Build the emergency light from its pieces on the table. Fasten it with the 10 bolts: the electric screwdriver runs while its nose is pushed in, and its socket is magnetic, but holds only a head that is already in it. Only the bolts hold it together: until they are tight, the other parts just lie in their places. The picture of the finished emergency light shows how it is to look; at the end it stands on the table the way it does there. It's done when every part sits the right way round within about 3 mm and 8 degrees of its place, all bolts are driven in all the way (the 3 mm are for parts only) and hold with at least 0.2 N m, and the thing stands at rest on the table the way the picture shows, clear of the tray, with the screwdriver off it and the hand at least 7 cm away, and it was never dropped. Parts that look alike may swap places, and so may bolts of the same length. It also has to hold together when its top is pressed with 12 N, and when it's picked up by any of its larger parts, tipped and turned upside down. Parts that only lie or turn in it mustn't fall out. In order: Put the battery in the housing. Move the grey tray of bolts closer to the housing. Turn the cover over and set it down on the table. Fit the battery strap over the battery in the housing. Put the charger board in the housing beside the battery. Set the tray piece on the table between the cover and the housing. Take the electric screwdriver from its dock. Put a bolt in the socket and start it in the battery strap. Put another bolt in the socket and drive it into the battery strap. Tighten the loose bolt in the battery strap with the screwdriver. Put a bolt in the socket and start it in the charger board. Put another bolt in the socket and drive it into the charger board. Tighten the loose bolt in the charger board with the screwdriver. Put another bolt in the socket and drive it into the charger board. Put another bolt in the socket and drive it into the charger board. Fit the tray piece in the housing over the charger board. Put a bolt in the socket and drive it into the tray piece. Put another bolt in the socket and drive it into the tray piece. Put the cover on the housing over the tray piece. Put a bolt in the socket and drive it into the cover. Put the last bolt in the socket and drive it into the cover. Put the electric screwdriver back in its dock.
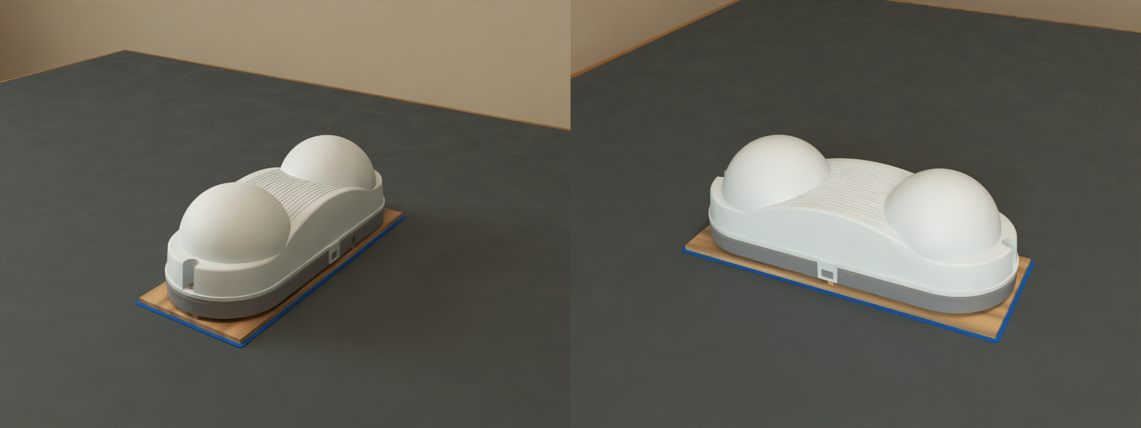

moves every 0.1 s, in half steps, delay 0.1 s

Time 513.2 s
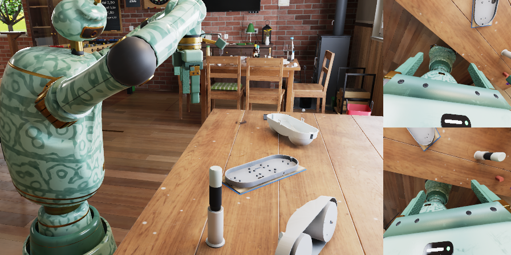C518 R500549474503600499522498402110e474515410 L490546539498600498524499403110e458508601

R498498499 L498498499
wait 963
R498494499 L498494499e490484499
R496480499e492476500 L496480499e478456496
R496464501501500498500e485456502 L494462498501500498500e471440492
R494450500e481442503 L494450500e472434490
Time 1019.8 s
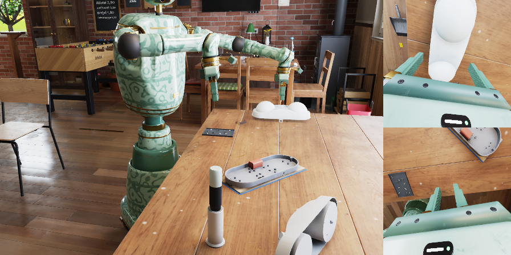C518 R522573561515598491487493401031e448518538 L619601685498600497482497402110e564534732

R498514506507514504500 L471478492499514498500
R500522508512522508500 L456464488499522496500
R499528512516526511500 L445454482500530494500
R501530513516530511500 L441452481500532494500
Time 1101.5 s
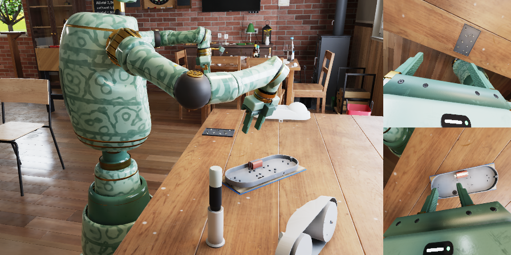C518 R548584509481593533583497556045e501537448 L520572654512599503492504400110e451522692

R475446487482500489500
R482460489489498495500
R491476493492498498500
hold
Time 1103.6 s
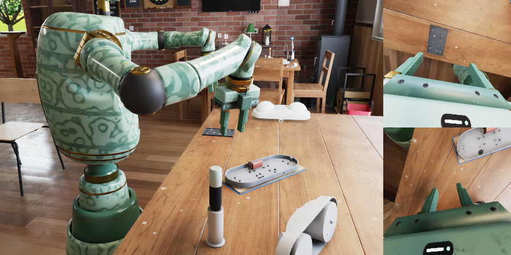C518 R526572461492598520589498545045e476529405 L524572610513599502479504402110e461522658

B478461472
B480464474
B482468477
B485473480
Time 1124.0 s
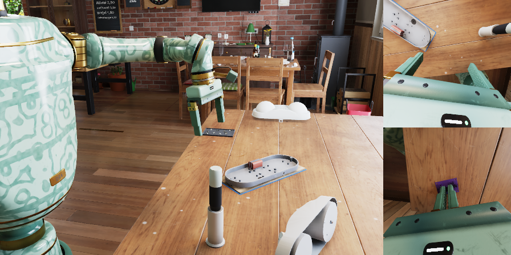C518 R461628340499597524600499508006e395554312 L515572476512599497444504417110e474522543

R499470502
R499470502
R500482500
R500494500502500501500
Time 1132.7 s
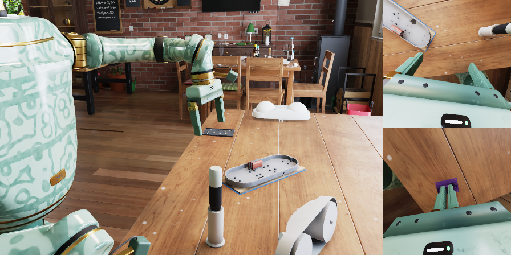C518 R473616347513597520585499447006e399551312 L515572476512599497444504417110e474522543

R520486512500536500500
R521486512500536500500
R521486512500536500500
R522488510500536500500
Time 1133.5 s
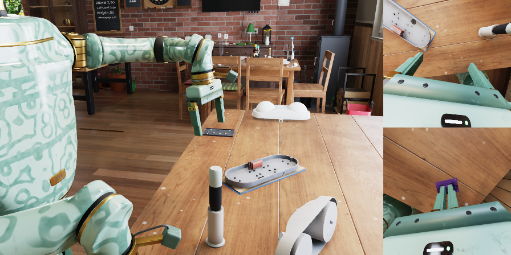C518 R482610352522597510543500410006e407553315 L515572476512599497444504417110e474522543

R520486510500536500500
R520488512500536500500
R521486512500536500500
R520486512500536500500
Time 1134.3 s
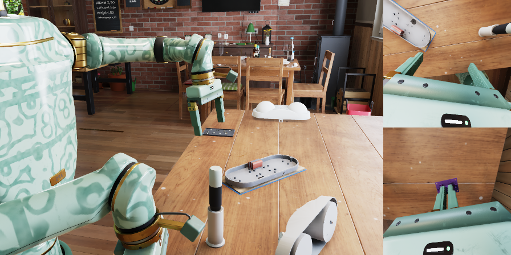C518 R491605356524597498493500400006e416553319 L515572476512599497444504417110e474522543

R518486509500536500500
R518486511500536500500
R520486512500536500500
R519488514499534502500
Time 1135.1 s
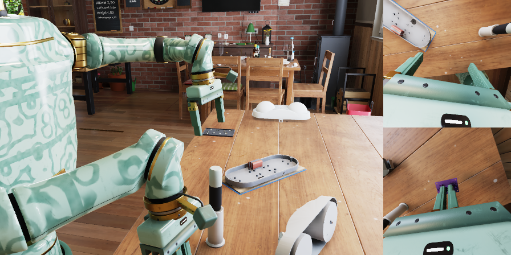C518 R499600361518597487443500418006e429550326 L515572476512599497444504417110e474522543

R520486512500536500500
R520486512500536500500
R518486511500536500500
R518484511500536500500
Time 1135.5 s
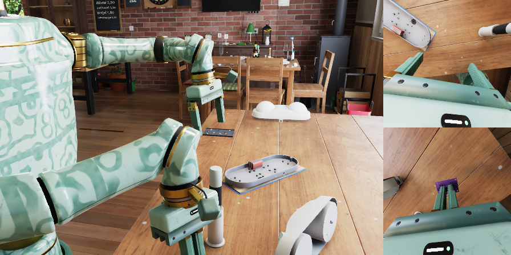C518 R503597363514597482423500436006e435548331 L515572476512599497444504417110e474522543

R517486513500536500500
R517486513498534499500
R516488511500532500500
R512490508500524500500
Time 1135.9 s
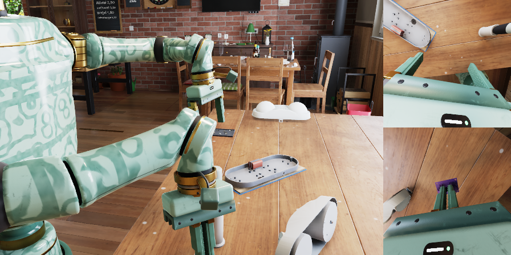C518 R507594366509597479409499459006e441545336 L515572476512599497444504417110e474522543

R509492507500518500500
hold
hold
hold
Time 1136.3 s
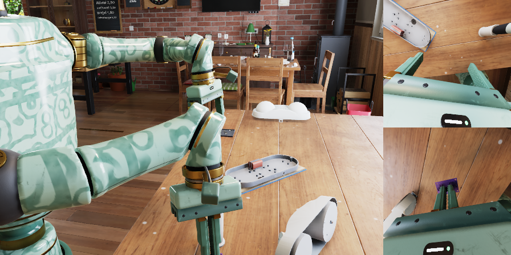C518 R509593367506597478405499469006e444543339 L515572476512599497444504417110e474522543

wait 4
R500498500500502500500
B501504501
B502511504
B504519506
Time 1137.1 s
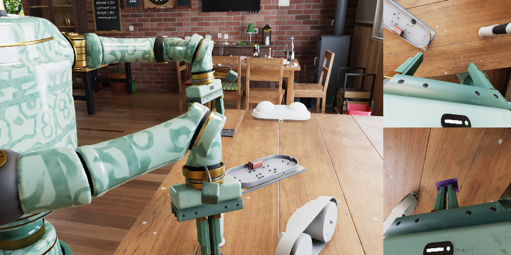C518 R509593367506597478405499470006e445543340 L515572476512599497444504417110e474522544

B506528509
B508536512
B509543514
B510549516
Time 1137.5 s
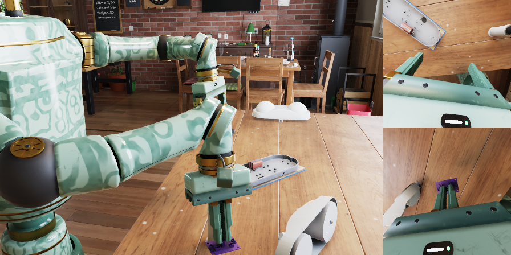C518 R516593381507597478406499467006e452543352 L519572490512599497446504416110e477522557

B512556518
B513561519
B513564520
B513567522
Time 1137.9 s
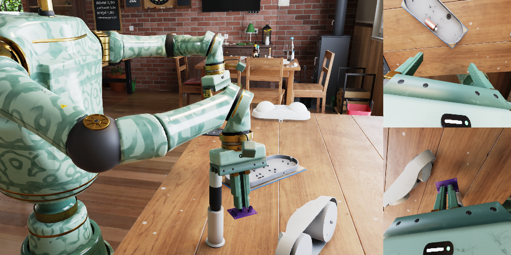C518 R529593410508597479407499462006e467543378 L526572519513599498450504413110e481522583

B514569523
B514569522
B514568522
B514568522
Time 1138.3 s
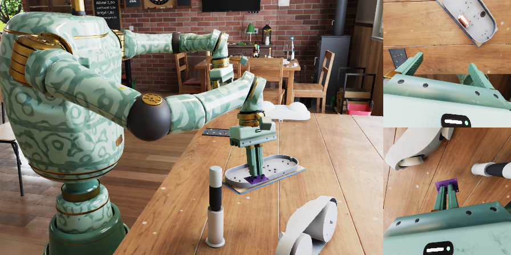C518 R545593453509597479410499456006e487543420 L534572561513599499457504410110e483522625

B513564521
B513562520
B512557518
B510551516
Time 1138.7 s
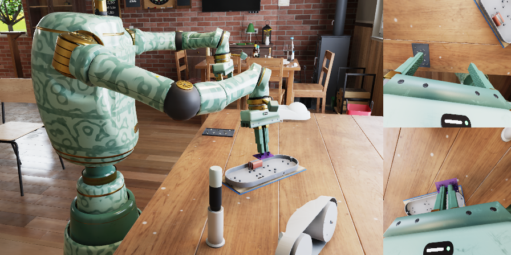C518 R555593488510597480413499450006e499543451 L538572596513599499463504407110e483522656

B509544514
B508537512
B506529510
B504521507
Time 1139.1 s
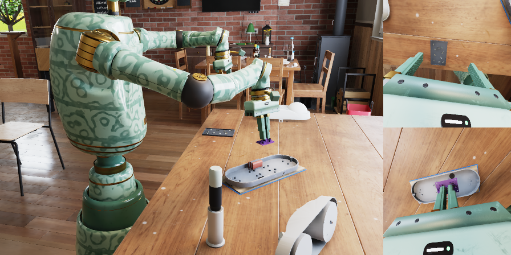C518 R561593512511597480415499447006e506543470 L539572619513599500466504406110e482522675

B503513504
hold
hold
hold
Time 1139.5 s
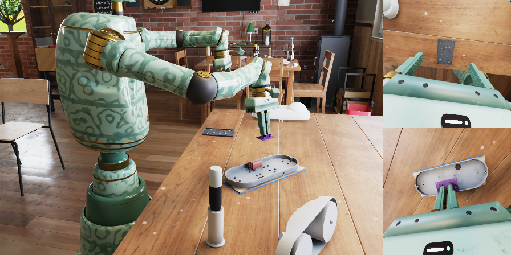C518 R562593518512597480416499446006e507543474 L539572625513599500467504406110e482522679

hold
hold
hold
hold
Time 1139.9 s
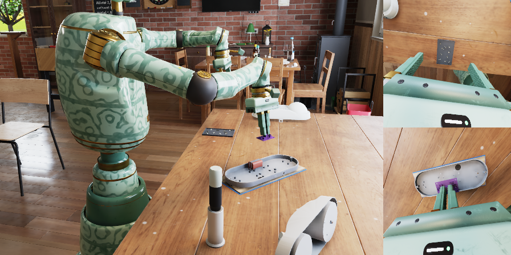C518 R562593518512597480416499446006e507543474 L539572625513599500467504406110e482522679

hold
hold
hold
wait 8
R498504499
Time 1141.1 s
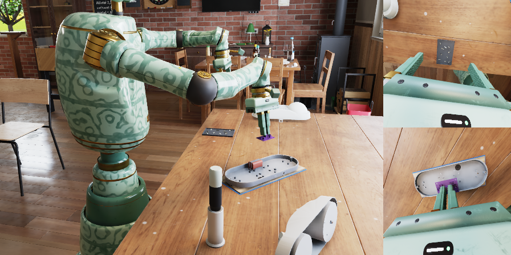C518 R562593518512597480416499446006e507543474 L539572624513599500467504406110e482522679

R498516499
R498534501
R496556505
R496568505
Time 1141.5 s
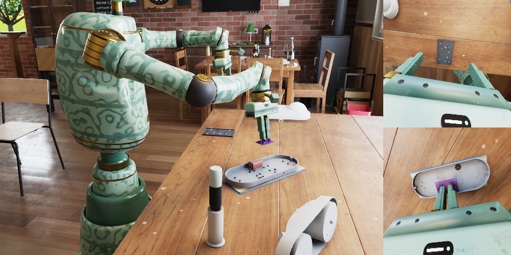C518 R562599518511597480416499446006e506545475 L539572624513599500467504406110e482522679

R495574503
R495564503
R496546501
R498526501
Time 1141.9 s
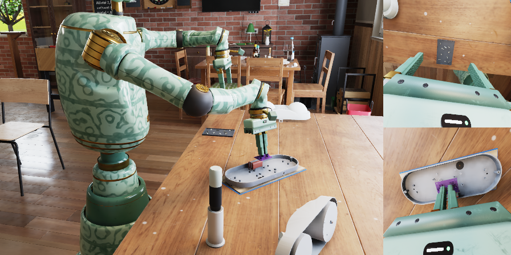C518 R561613519511597480416499446006e504552477 L539572624513599500467504406110e482522679

R498510501
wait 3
R500500500
hold
hold
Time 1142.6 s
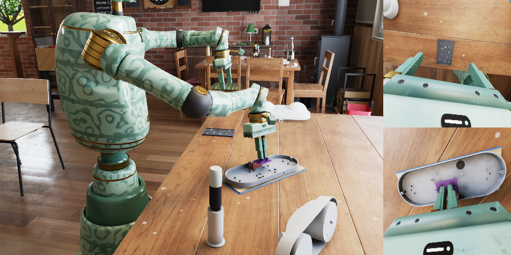C518 R561616519512597480416499446006e503554478 L539572624513599500467504406110e482522679

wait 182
R498500499
R500504500
R501512498
R501518498
R498522499
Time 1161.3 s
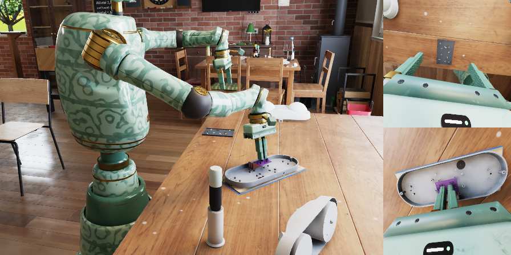C518 R561617519511597480416499446006e503554478 L539572624513599500467504406110e482522679

R498524499
R501522498
R501514498
R500508500
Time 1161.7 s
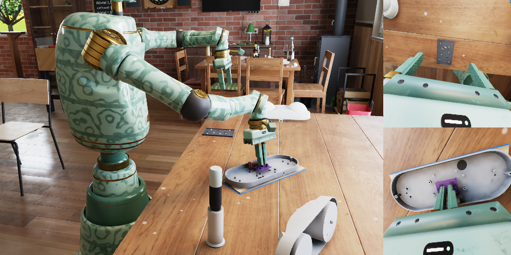C518 R561622519511597480416499446006e502556480 L539572624513599500467504406110e482522679

R500506500
R498504499
R498500499
hold
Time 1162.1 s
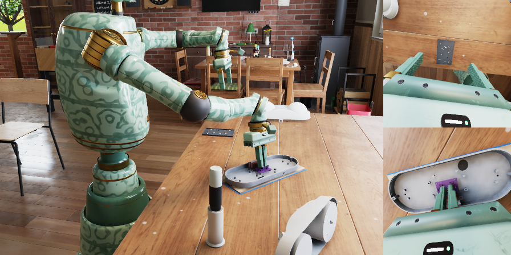C518 R561624519512597480416499446006e502557480 L539572624513599500467504406110e482522679

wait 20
R498498501
hold
hold
hold
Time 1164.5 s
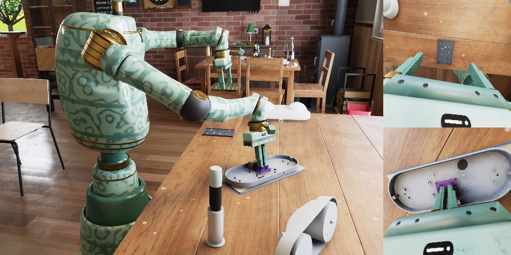C518 R561624519512597480416499446006e502557480 L539572624513599500467504406110e482522679

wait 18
R498500499500500500514
R498500499500500500507
hold
hold
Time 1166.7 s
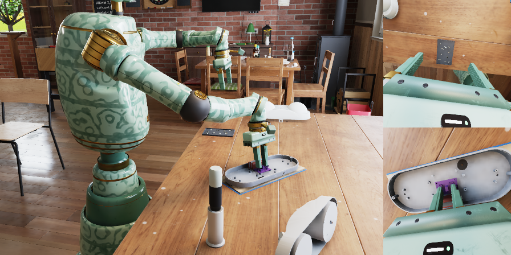C518 R561624519511597480416499446016e502557480 L539572624513599500467504406110e482522679

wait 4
R500498500
R499496502
R499492502
R497486503
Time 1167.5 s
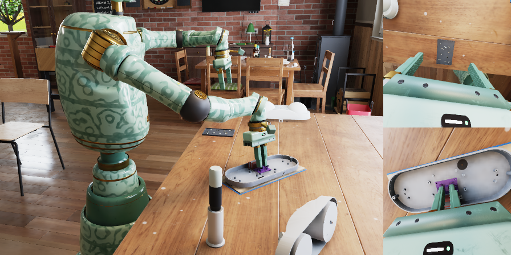C518 R561623519511597480416499446013e502557480 L539572624513599500467504406110e482522679

R495478503
R494464507
R493454509500500500532
R496454507
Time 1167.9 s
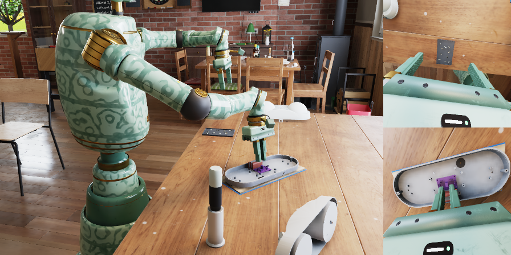C518 R560617520512597480416499446014e503555479 L539572624513599500467504406110e482522679

R496466505
R497482503
hold
hold
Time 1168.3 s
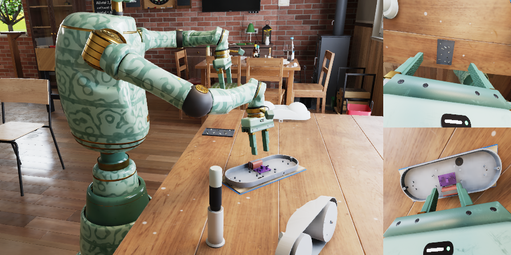C518 R559612521512597480416499446045e504552478 L539572624513599500467504406110e482522679

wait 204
R500498500
R501496496498496499500
R503496490498490499500
R507494483499480498500
R509492476499472496500
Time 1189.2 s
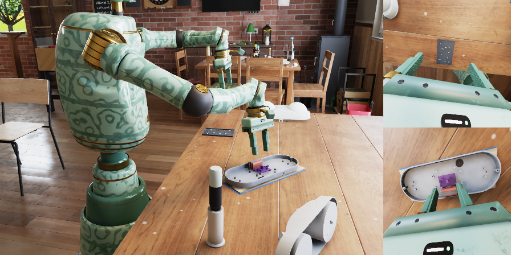C518 R560611520512597480418499443045e504552477 L539572624513599500467504406110e482522679

R511490470497468495500
R513490468497464495500
R515490469497464495500
R513490468498464493500
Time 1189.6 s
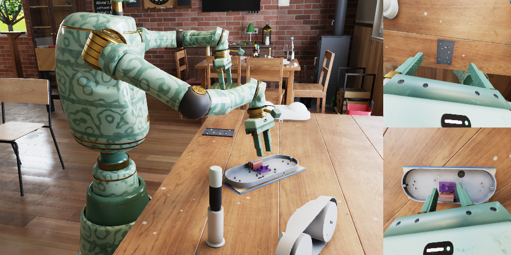C518 R563609513521596483436500423045e501552469 L539572624513599500467504406110e482522679

R512488470498464493500
R511488470497464495500
R512490470497464495500
R512490472497464495500
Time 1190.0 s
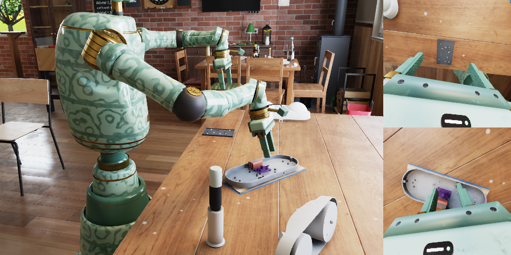C518 R565607508528595487456501410045e499551464 L539572624513599500467504406110e482522679

R512490472497464495500
R510490472497464495500
R510490472497464495500
R512488470498462493540
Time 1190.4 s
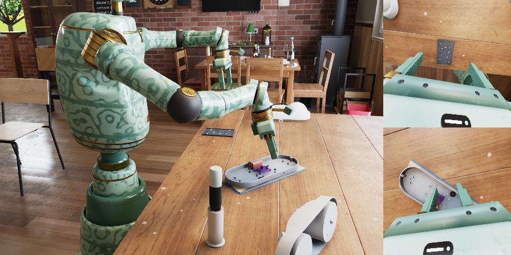C518 R568605502534594494482500402045e495550458 L539572624513599500467504406110e482522679

R512488472498462493540
R509490474497464495540
R509490474497464495516
R512490472497464495500
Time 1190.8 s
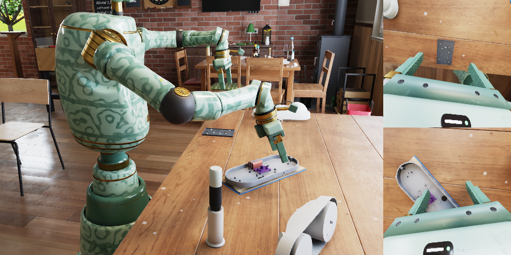C518 R571603496539592502510498401087e492549452 L539572624513599500467504406110e482522679

R512490472497464495500
R512490472498464493500
R510490472498464493500
R508490471497464495500
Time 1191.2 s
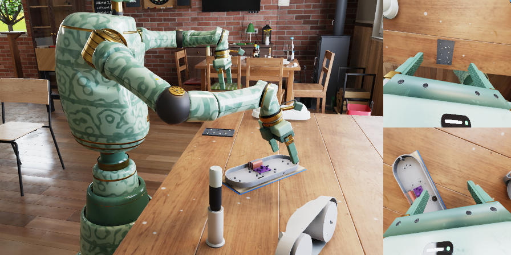C518 R574601490541591511536495407094e489548448 L539572624513599500467504406110e482522679

R508490471497464495500
R509488474497464495500
R509488474497466495500
R508488473497466495500
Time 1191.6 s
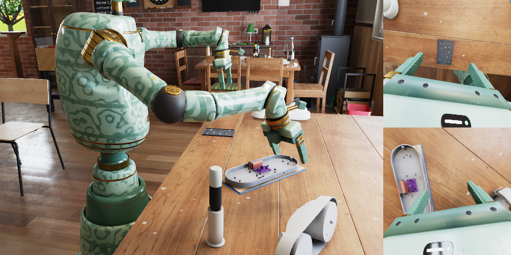C518 R576599483539589521562491422094e488546446 L539572624513599500467504406110e482522679

R506490479497472495500
R504492487497482495500
R502496494499492498500
hold
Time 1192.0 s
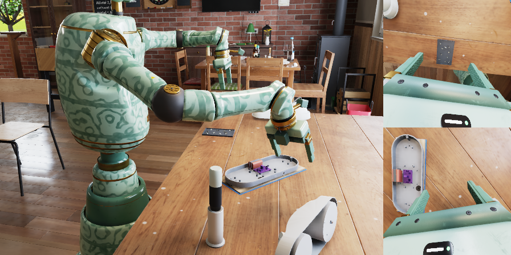C518 R577597479538589527574488434094e488546446 L539572624513599500467504406110e482522679

R498498499
hold
hold
R500500500
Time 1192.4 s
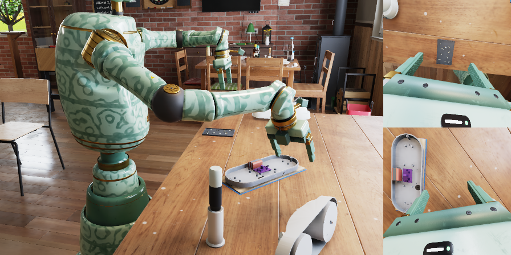C518 R577597479538589527575488435094e488546446 L539572624513599500467504406110e482522679

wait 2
B499496500
B497489500
B495481500
B493473500
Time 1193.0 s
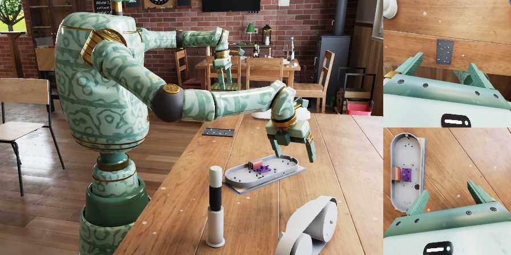C518 R577597477538589527575488435094e488546444 L539572623513599500467504406110e482522676

B491467500
B489461500
B488456500
B487453501
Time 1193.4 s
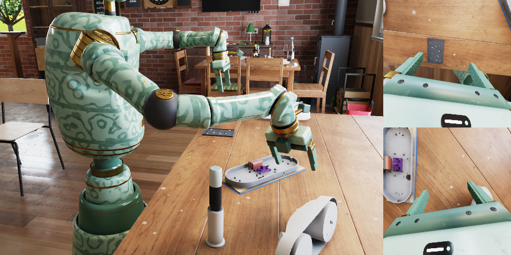C518 R574597463538589527575488435094e484546430 L535572608513599500467504406110e479522662

B487451500
B487449500
B486449500
B487452500
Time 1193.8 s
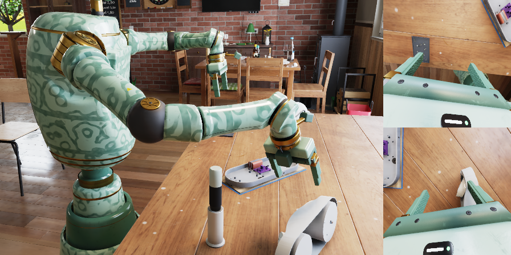C518 R569597442538589527575488435094e480546409 L530572587513599500467504406110e474522641

B488455500
B489459500
B491466500
B492472500
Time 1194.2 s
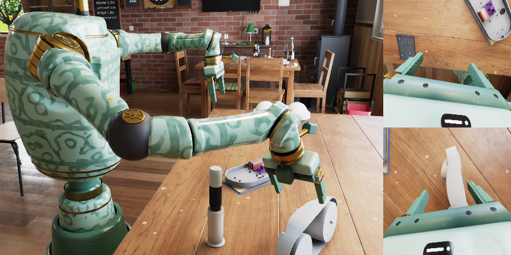C518 R564597422538589527575488435094e475546389 L526572567513599500468504406110e469522622

B494480500
B496487500
hold
hold
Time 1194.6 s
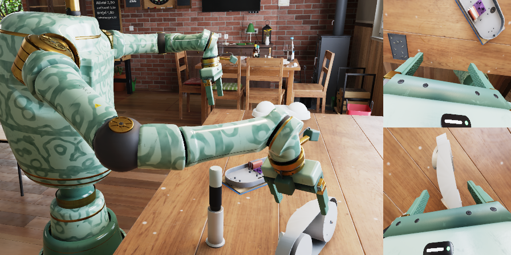C518 R562597413538589527575488435094e473546380 L523572558513599500468504406110e467522612

hold
hold
hold
hold
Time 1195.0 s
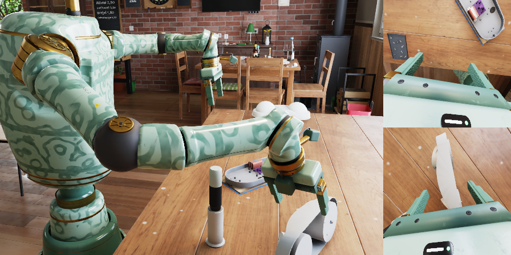C518 R562597413538589527575488435094e473546380 L523572558513599500468504406110e467522612

hold
hold
hold
hold
hold
